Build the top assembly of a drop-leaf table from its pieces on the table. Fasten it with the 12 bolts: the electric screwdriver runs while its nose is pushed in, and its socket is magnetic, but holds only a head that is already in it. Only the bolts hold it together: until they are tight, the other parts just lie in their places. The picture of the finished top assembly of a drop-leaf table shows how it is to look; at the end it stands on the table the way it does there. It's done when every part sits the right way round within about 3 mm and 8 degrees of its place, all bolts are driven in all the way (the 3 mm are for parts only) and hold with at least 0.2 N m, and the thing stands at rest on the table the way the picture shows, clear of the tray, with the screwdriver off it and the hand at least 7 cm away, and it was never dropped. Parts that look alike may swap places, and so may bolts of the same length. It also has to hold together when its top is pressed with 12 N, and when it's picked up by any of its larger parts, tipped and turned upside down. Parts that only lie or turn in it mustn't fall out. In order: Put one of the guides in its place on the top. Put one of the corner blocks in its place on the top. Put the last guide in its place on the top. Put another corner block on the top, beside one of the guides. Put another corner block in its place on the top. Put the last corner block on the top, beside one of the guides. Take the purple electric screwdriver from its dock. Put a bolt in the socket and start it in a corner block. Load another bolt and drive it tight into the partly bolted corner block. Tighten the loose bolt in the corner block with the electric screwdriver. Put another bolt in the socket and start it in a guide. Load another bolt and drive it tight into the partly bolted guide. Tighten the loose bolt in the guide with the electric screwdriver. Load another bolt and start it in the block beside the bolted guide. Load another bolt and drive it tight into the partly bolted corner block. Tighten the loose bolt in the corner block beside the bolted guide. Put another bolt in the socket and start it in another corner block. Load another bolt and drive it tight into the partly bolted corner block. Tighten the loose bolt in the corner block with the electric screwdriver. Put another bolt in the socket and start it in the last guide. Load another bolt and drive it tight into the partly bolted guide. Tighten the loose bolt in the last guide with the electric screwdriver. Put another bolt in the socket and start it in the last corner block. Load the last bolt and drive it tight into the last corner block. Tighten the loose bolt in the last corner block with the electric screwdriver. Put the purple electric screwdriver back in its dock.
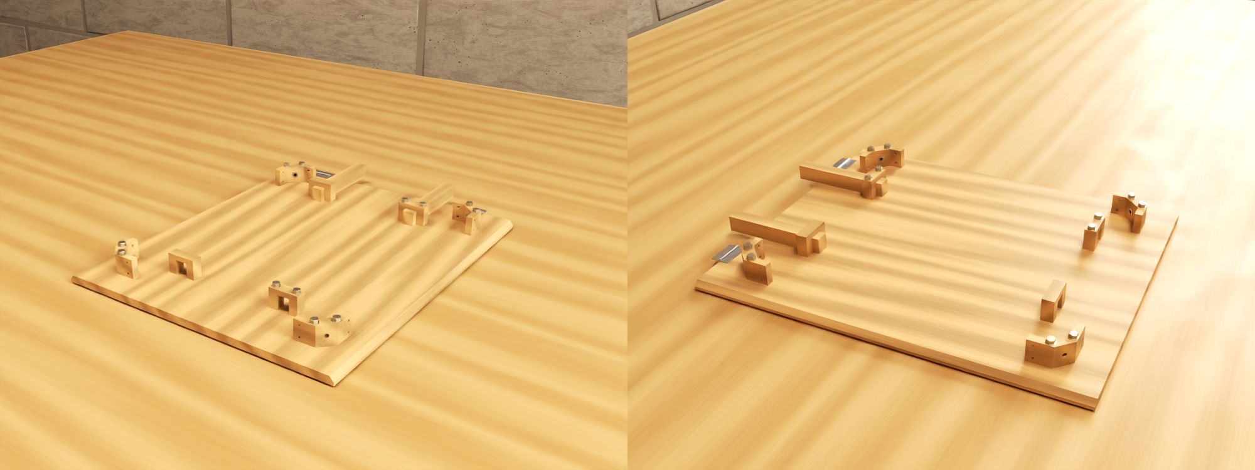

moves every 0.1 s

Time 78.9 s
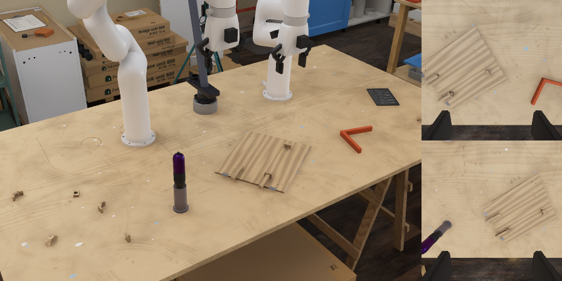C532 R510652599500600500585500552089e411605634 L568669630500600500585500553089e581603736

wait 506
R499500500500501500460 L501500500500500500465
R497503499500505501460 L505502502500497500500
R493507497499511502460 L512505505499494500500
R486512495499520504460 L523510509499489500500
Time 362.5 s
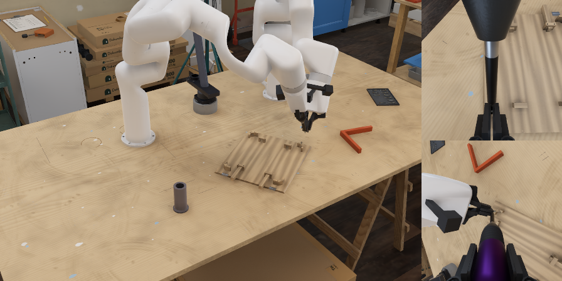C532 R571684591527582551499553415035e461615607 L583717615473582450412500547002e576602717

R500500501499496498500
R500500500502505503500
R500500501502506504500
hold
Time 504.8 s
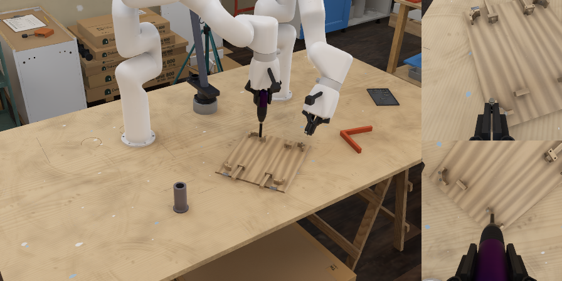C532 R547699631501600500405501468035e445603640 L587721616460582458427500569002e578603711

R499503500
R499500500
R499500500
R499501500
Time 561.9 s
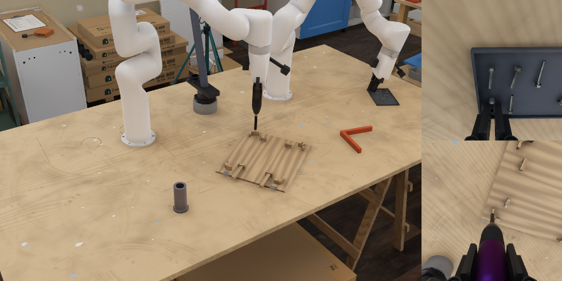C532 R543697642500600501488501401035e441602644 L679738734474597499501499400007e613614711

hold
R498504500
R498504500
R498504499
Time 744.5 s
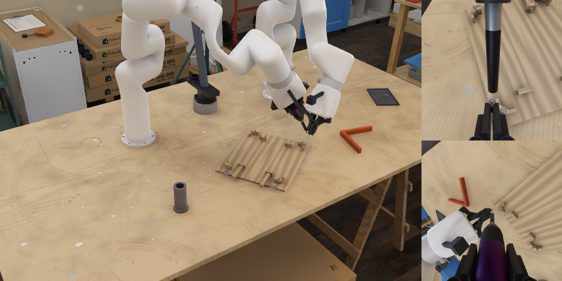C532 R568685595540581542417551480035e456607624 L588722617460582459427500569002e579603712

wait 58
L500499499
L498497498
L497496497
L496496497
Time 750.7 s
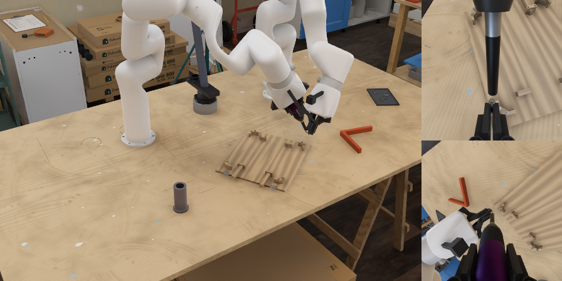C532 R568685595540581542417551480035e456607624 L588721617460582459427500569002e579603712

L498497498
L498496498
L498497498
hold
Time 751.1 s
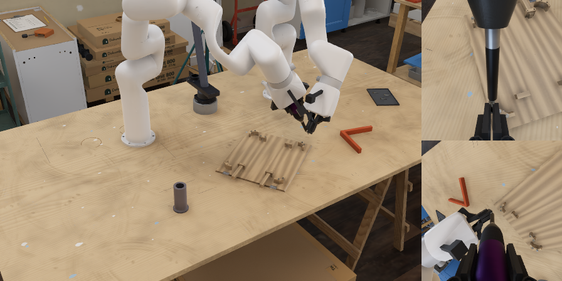C532 R568685595540581542417551480035e456607624 L587719616461582458427500569002e578603713

L499499500
L499498500
L499498499
L499499499
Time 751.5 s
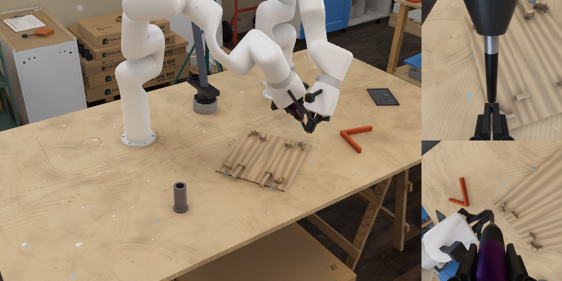C532 R568685595540581542417551480035e456607624 L586719616460582459427500569002e578603713

L500499499
L500499499
L500498499
L499498499
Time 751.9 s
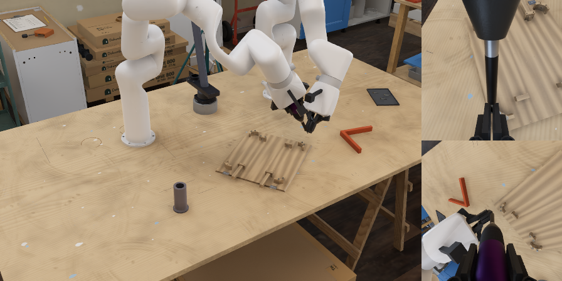C532 R568685595540581542417551480035e456607624 L586718615460582459427500569002e578603713

L499498499
hold
hold
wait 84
L500500499500500500514
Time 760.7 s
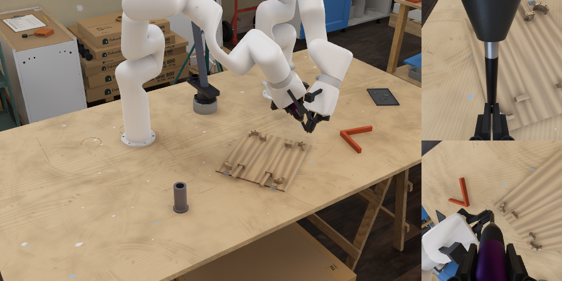C532 R568685595540581542417551480035e456607624 L586718615461582459427500569002e578603713

L500500499500500500506
hold
hold
hold
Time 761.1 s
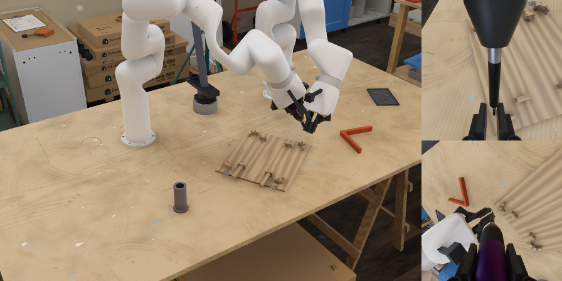C532 R568685596540581542417551480035e456607624 L586718615461582459428500569012e578603713

R498495497 L502497503
R496490494 L504492506
R488487491498500502500 L514489509503493503500
R477488491494500505500 L523492512509483506500
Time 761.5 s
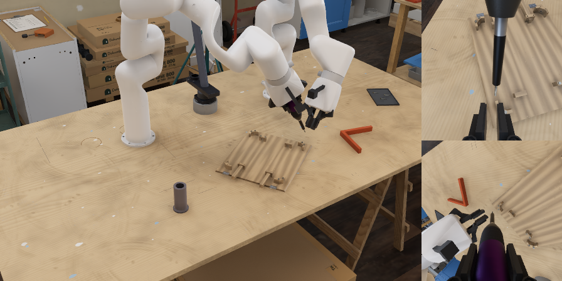C532 R564682593538583540415549479035e455606625 L590715617461582459423496564012e576602716

R468493492490500508500 L532496513513475509500
R465498492488500511500 L532500511515472510497
R462502494487500513500 L536503510516468510505
R462501495487500513500 L535503509516468510500
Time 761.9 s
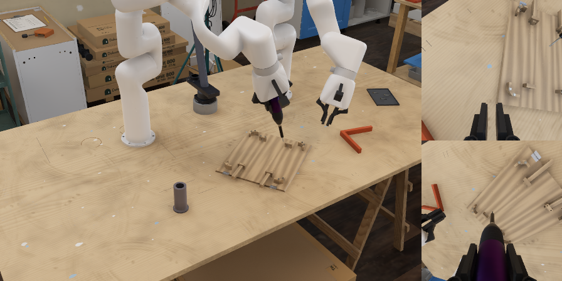C532 R550682591524594525409531472035e447603631 L604715622467586462406474524007e577602717

R461501495486500513500 L534503511515467510500
R461504495486500513500 L532503514514466509515
R464508495487500512500 L530502515513466508500
R468511495489500511500 L530502516513467508500
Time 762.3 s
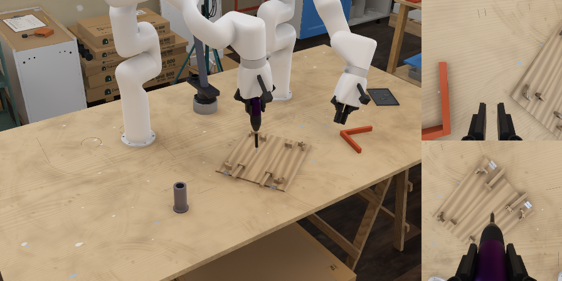C532 R535684589507600507405509469035e440602637 L617716627473590465412463472018e580602717

R477514497492500508500 L530502518512466508495
R487513499495500504500 L529501519512465508500
R495509500 L528501520511465508500
L528500521511465507500
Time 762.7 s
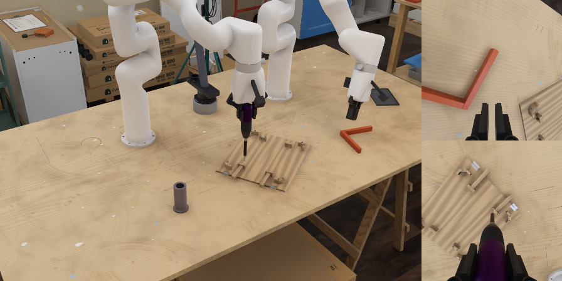C532 R529689588502600501405502468035e438602639 L629716635479593468442462428007e581603717

L527500522510465507500
L527499522509464506500
L527499524509464506500
L524499525508465506500
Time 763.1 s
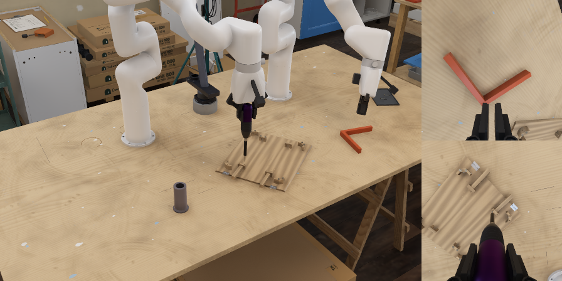C532 R529689588502600501405502468035e438602639 L641716644486595472489471405007e581602719

R500499500500500501500 L525500526507464505500
L524501526507464505500
L524502525507464505500
L525501526506463504500
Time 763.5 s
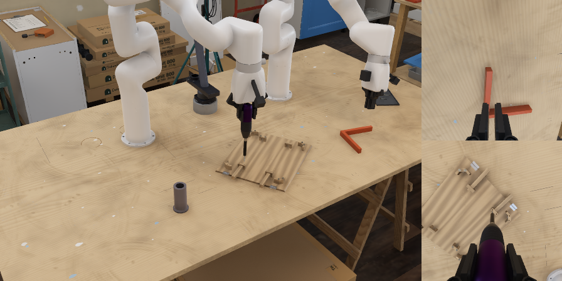C532 R529689588501600501405501468035e438602639 L651717655493597476541481411007e582602720

L523501525505464504500
L524499526504464503500
L524499526504463503500
L523500525503463503500
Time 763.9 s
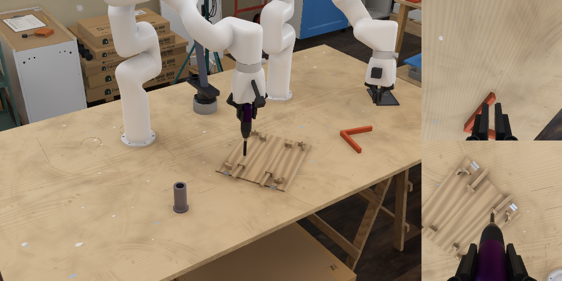C532 R529689588501600501405501468035e438602639 L661716666500598480581488443007e582602721

L523502525502463502500
L523504527502463502500
L521504527501463502500
L521504528501463501500
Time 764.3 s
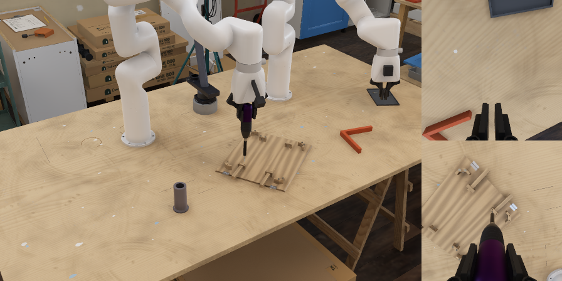C532 R529689588501600501405501468035e438602639 L671718677507598484599492493007e585603721

L519503528500463500500
L517504529499463500500
L516504531498463500500
L514505529498464500500
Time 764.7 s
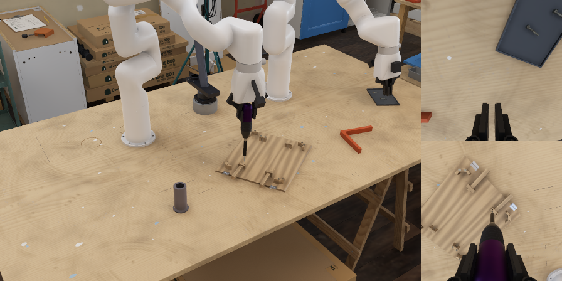C532 R529689588501600501405501468035e438602639 L678719689514598488589493544007e586603722

L510504522499474500500
L505502511500488500500
hold
L500500500500500499500
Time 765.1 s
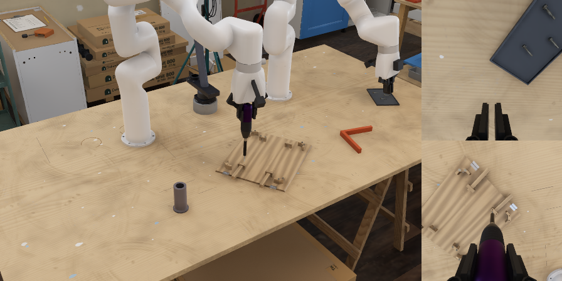C532 R529689588501600501405501468035e438602639 L680720693516598490580493559007e587603722

hold
hold
L500499500500500500500
L502501506499494500500
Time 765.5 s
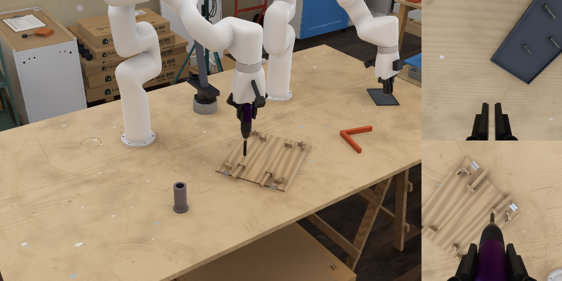C532 R529689588501600501405501468035e438602639 L680720693516598490580493560007e587603722

L507505519498481499500
L510509531497469499500
L510510535496464499500
L509509533495465498500
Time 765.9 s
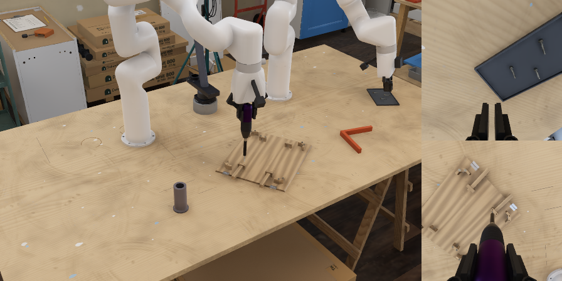C532 R529689588501600501405501468035e438602639 L684723705522597493547496588007e589603723

L508511532495467498500
L506513524496475498500
L504514514498486498500
L501514506499494499500
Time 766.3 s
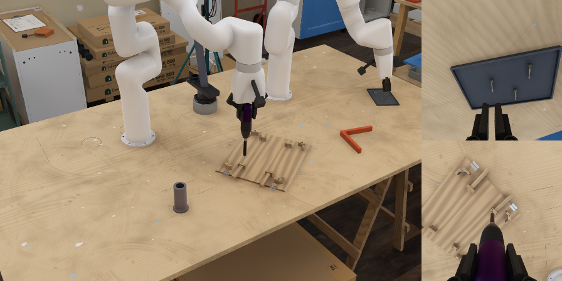C532 R529689588501600501405501468035e438602639 L686729714525597496518500598007e594604722

hold
L501502500
hold
hold
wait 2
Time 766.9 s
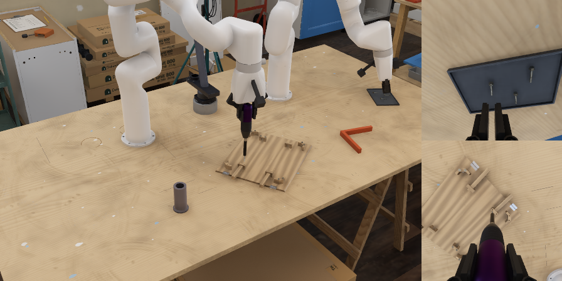C532 R529689588501600501405501468035e438602639 L686730714526597495518500598007e596605721

hold
hold
hold
hold
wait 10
